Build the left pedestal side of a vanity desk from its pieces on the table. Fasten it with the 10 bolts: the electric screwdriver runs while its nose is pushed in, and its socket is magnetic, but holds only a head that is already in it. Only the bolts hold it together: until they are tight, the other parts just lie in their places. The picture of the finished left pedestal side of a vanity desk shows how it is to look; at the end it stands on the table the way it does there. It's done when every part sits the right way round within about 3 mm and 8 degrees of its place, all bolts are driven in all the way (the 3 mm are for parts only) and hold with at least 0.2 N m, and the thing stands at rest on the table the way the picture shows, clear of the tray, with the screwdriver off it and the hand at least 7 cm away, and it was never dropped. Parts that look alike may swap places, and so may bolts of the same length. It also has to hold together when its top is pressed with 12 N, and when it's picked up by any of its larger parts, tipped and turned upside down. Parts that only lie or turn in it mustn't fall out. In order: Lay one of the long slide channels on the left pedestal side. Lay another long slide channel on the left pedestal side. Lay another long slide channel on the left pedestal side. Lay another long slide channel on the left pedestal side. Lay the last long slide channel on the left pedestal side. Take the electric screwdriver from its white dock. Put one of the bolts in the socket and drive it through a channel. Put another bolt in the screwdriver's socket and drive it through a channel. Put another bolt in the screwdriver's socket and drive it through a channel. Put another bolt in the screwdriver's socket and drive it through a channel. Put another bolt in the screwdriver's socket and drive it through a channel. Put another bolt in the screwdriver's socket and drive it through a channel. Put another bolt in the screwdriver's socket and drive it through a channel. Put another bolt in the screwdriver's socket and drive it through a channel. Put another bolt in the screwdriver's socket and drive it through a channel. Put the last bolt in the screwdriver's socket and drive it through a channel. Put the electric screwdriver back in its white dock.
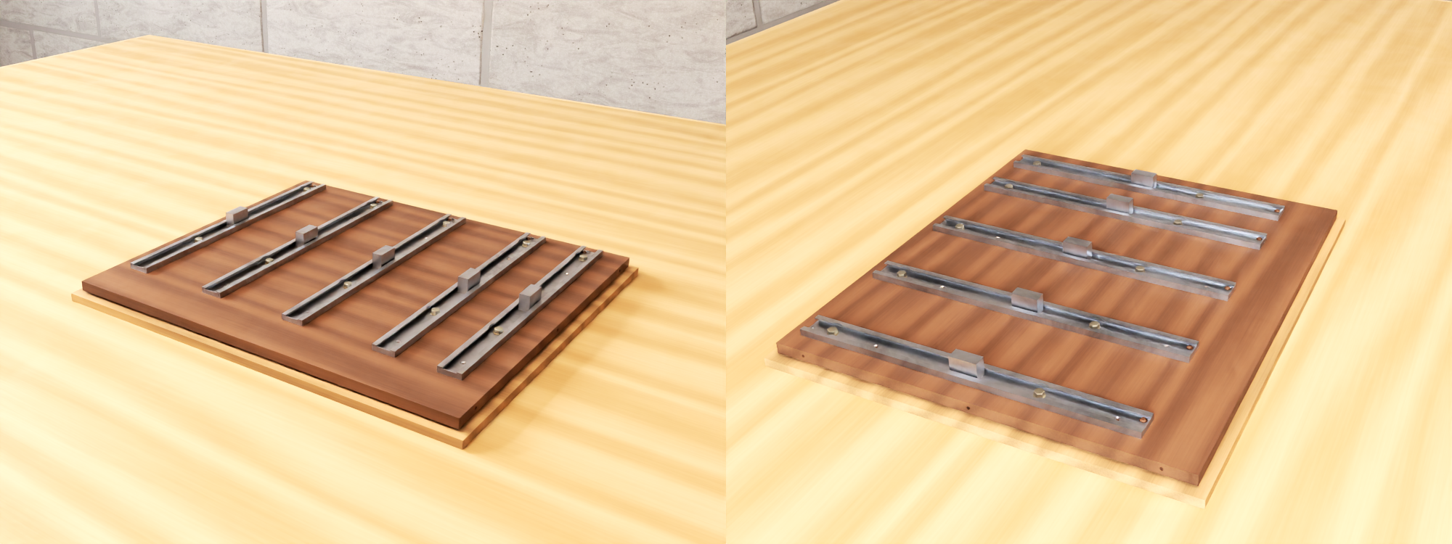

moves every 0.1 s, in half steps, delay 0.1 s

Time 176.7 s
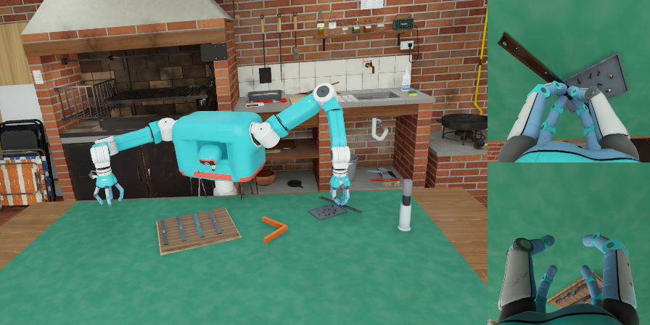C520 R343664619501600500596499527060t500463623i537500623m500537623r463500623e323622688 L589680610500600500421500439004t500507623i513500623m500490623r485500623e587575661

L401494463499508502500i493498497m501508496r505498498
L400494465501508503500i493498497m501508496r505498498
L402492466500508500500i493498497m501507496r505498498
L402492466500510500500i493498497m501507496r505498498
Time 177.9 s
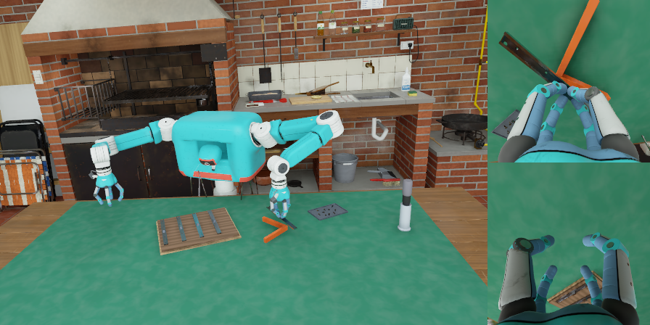C520 R343664619501600500596499527060t500463623i537500623m500537623r463500623e323622688 L524679589500600501410501457004t500507622i513500623m500489623r485500623e583598621

L403494535499508502500i493498497m501507496r506498498
L402492537500508500500i493498497m501507496r506498498
L402496537500508500500i493498497m501507496r506498498e425538430
L400498538500508500500i493498497m501508496r505498498
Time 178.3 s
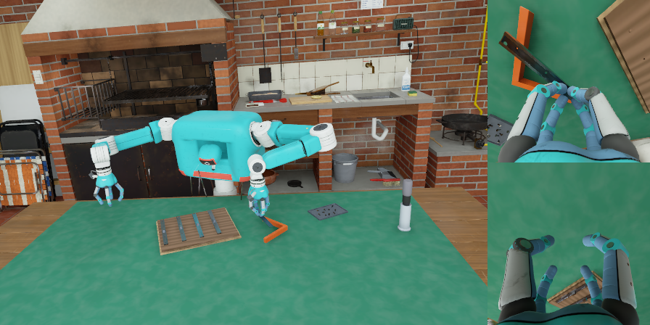C520 R343664619501600500596499527060t500463623i537500623m500537623r463500623e323622688 L502679596500600501407500463004t500507623i513500623m500490623r485500623e572607607

L401498539500508500500i493498496m501508496r505498497
L405496536500508500500i493498496m501508496r505498497
L412498535500508500500i493498496m501508496r506498497
L421502534499508502500i494498497m501508496r506498498
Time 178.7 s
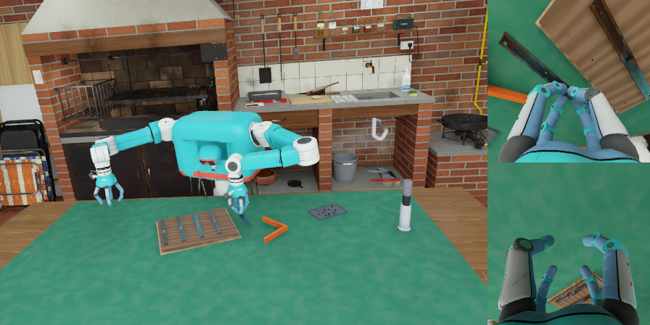C520 R343664619501600500596499527060t500463623i537500623m500537623r463500623e323622688 L481679604500600501405501469004t500507622i512500623m500490623r485500623e552615593

L444504526i494498497m501507496r506498498
L467504517500502500500i494498497m501508496r506498498
L485502509500502500500i493498497m501508496r506498497
Li493498497m501507496r506498497
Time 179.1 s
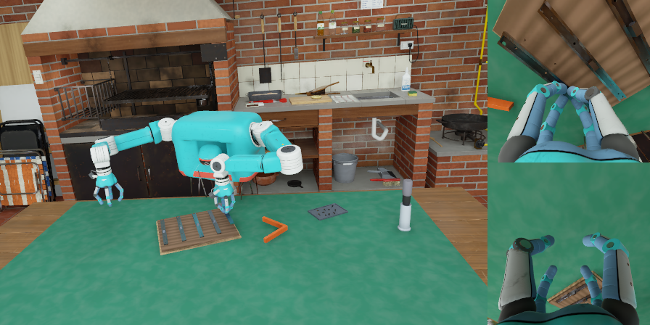C520 R343664619501600500596499527060t500463623i537500623m500537623r463500623e323622688 L468680609500600501404501472004t500507622i513500623m500490623r485500623e537620589

Li493498497m501507496r506498497
Li493498497m501507497r505498498
Li493498497m501507497r505498498
Li493498497m501508497r505498498
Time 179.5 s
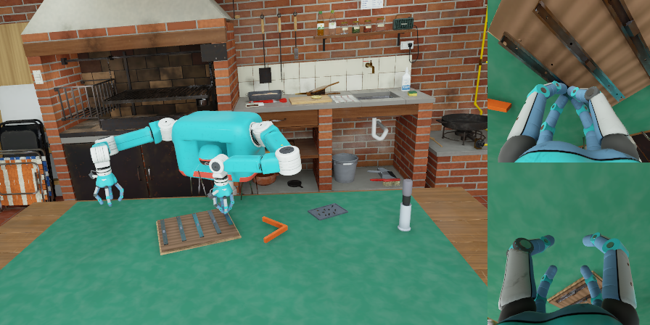C520 R343664619501600500596499527060t500463623i537500623m500537623r463500623e323622688 L467681610500600501404500473004t500507622i513500623m500490622r486500623e536621588

Li493498497m501508496r506498497
Li493498497m501508496r506498497
Li493498497m501507496r506498497
Li493498497m501507497r506498498
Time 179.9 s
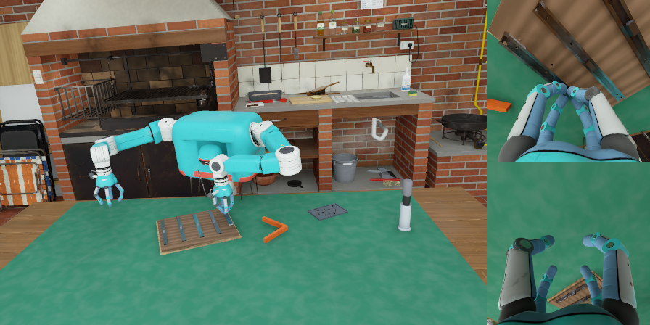C520 R343664619501600500596499527060t500463623i537500623m500537623r463500623e323622688 L468681610500600501404500473004t500507622i513500623m500490623r486500623e537621588

Li493498497m501507497r506498498
Li493498496m501507496r506498497
Li493498496m501508496r506498497
Li493498496m501508496r506498497
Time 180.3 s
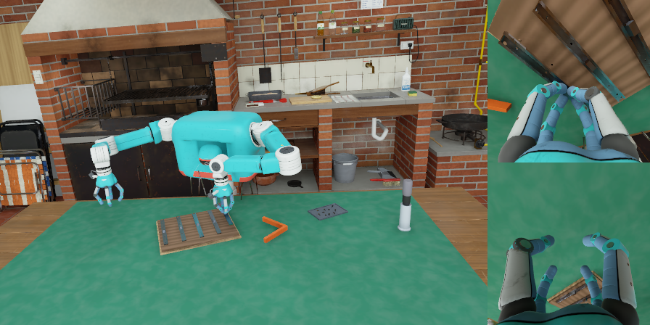C520 R343664619501600500596499527060t500463623i537500623m500537623r463500623e323622688 L468681610500600501404500473004t500507622i513500623m500489623r485500623e537621588

Li493498497m501507496r506499497
Li493498497m501507496r506499497
Li493498497m501507496r506499497
Li493498497m501507497r506499498
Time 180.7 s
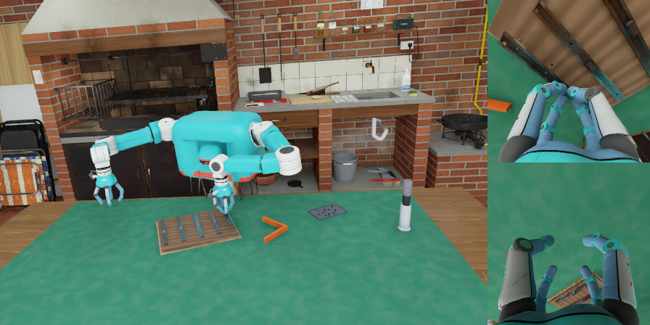C520 R343664619501600500596499527060t500463623i537500623m500537623r463500623e323622688 L468681610500600501404500473004t500507622i513500623m500490623r486500623e537621588

Li493498497m501507497r506499498
Li493498497m501507497r506499498
Li493498497m501507496r506499497
Li493498497m501507496r506499497
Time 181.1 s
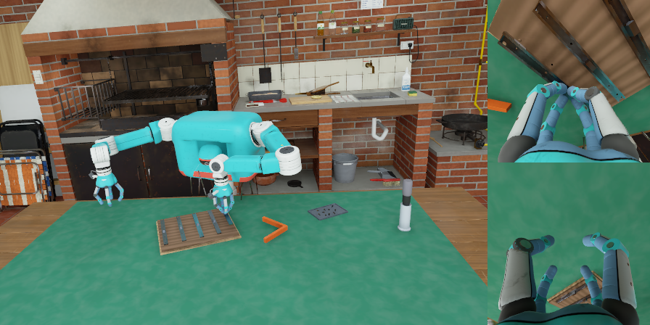C520 R343664619501600500596499527060t500463623i537500623m500537623r463500623e323622688 L468681610500600501404500473004t500507622i513500623m500489623r485500623e537621588

Li493498497m501507496r506499497
Li493498496m501507496r506499497
Li493498496m501507496r506499497
Li493498497m501507497r506499498
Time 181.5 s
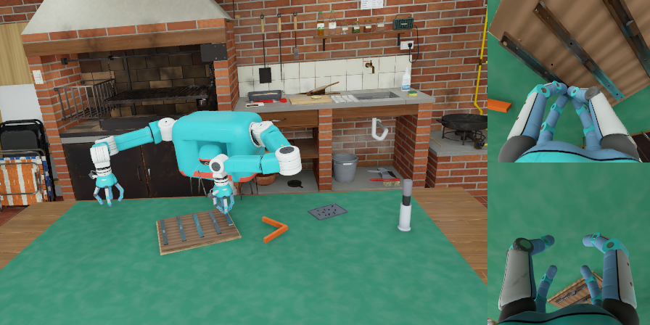C520 R343664619501600500596499527060t500463623i537500623m500537623r463500623e323622688 L468681610500600501404500473004t500507622i513500623m500490623r486500623e537621588

Li493498497m501507497r506499497
Li493498497m501507497r506499497
Li493498497m501507497r506499497
Li493498497m501507497r506499498
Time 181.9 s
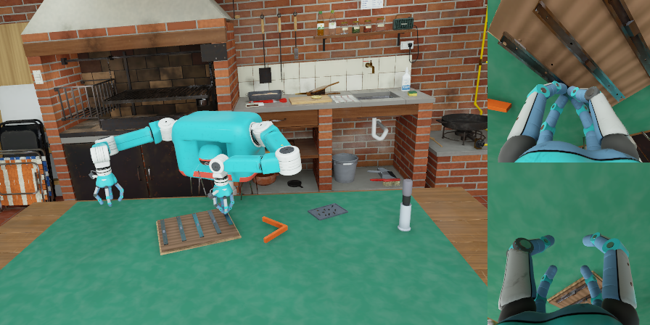C520 R343664619501600500596499527060t500463623i537500623m500537623r463500623e323622688 L468681610500600501404500473004t500507622i513500623m500489623r486500623e537621588

L497502501i493498497m501507497r506499498
L496512500501500498500i493498496m501507496r506499497
L496520500i493498497m501507497r506499497
L498522499499500497500i493498497m501507497r506499497
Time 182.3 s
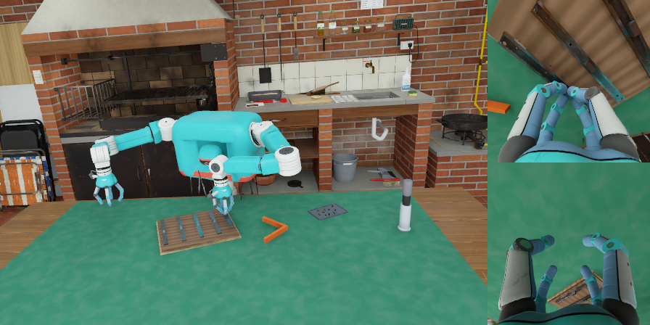C520 R343664619501600500596499527060t500463623i537500623m500537623r463500623e323622688 L467682610501600501404501473004t500507622i513500623m500489623r485500623e536622588

L500516500i493498497m501507497r506499497
L499506502i493498496m501507496r506499497e496498498
L501502503i493498496m501507496r506499497
L501502503i493498496m501507496r506499497
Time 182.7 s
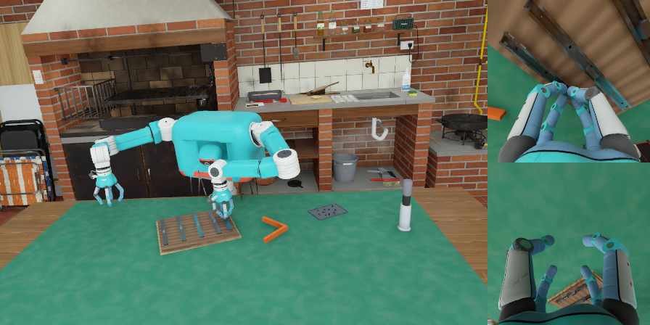C520 R343664619501600500596499527060t500463623i537500623m500537623r463500623e323622688 L467687609502600501404502473004t500507622i513500623m500489623r486500623e534624588

L501504503i493498497m501507496r506499497
L501502503i493498497m501507496r506499497
L499500502i493498497m501507497r506499497
L499500502i493498497m501507497r506499498
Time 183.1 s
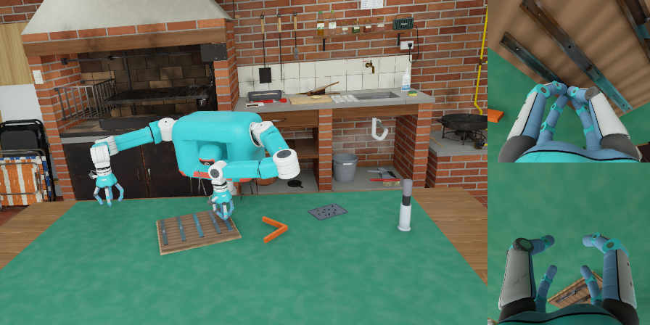C520 R343664619501600500596499527060t500463623i537500623m500537623r463500623e323622688 L467688610502600501404502473004t500507622i513500623m500490623r486500622e534624588

Li493498497m501506498r506499498
Li494498497m501506497r506499497
Li493498497m501506497r506499498
Li493498497m501506497r506499498
Li493498497m501506497r506499498
Li493498497m501506497r506499498
Li493498497m501506497r506499498
Li493498497m501507497r505499498
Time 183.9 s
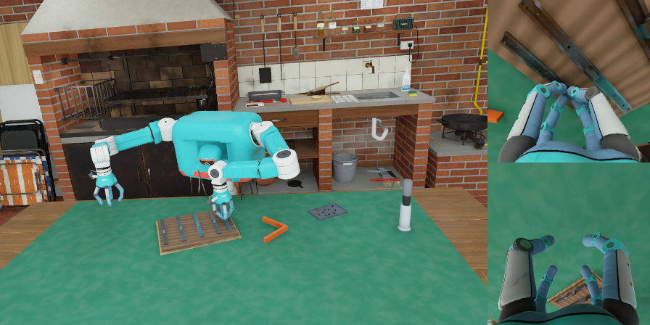C520 R343664619501600500596499527060t500463623i537500623m500537623r463500623e323622688 L466688610502600501404502473004t500506622i513500623m500489623r486500623e534624588

Li493498497m501507497r505499498
Li493498497m501507497r505499498
Li493498497m502506497r505499498
L500498500i493498497m502506497r505499498
L500496500500498500500i493498497m502506497r505499498
L500494500i492498497m502507497r505499498
L501494498500498500500i492499496m502507496r506499497
L501496498t500496498i492499496m502507497r506499497
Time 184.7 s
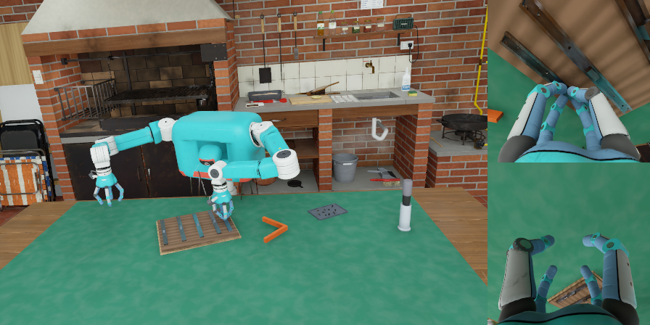C520 R343664619501600500596499527060t500463623i537500623m500537623r463500623e323622688 L466688609502600501404502472004t500507622i513500623m500489623r486500623e534624588

Li493499496m502507496r506499497
L499498502i494499497m501507497r506499497
Li493499497m501507497r506499498
L501498503i493499497m501507497r506499498
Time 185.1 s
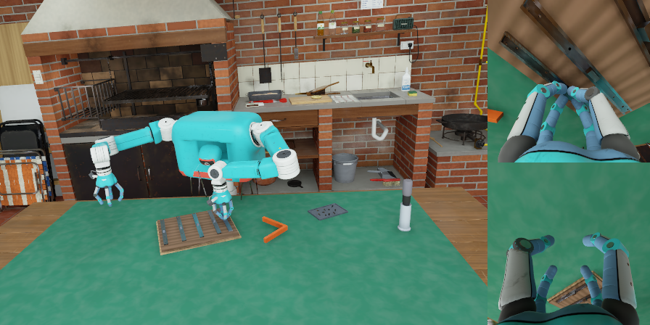C520 R343664619501600500596499527060t500463623i537500623m500537623r463500623e323622688 L466688609502600501404502472004t500507623i512500623m500489623r485500623e534624588

Li493499496m501506497r506499497
Li493499497m501507497r506499497
Li493499497m501507497r506499497
Li493499496m501507496r506499497
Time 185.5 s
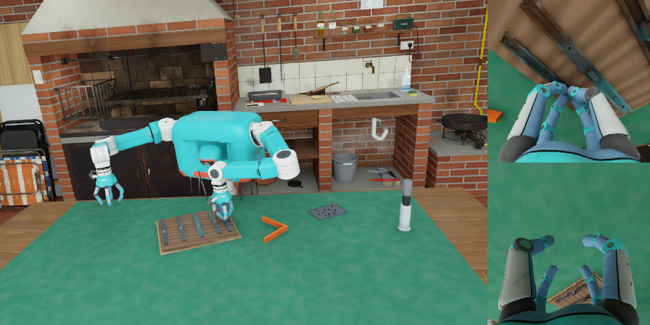C520 R343664619501600500596499527060t500463623i537500623m500537623r463500623e323622688 L466688609502600501404502472004t500507623i512500623m500489623r485500623e534625588

Li493499496m501507496r506499497
Li493499496m501507496r506499497
Li493499497m501507497r506499497
Li493499497m501507497r506499497
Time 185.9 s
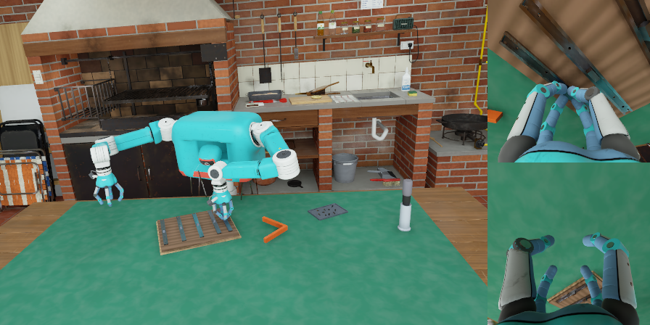C520 R343664619501600500596499527060t500463623i537500623m500537623r463500623e323622688 L466688609502600501404502472004t500507623i512500622m500490623r485500623e534625588

Li493499497m501507497r506499497
Li493499497m501507497r506499498
Li493499496m501507496r506499497
Li493499496m501507496r506499497
Li493499497m501507497r507499497
Li493499497m501506497r506499497
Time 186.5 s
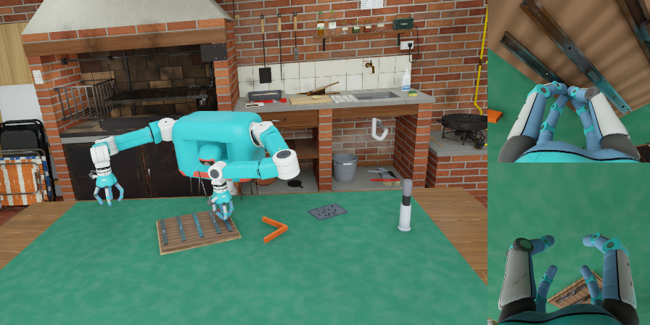C520 R343664619501600500596499527060t500463623i537500623m500537623r463500623e323622688 L466688609502600501404502472004t500507623i512500622m500490623r485500623e534625588

Li493499497m501506497r506499497
Li493499496m501507496r506499497
Li493499497m501507497r506499498
Li493499497m501507497r506499498
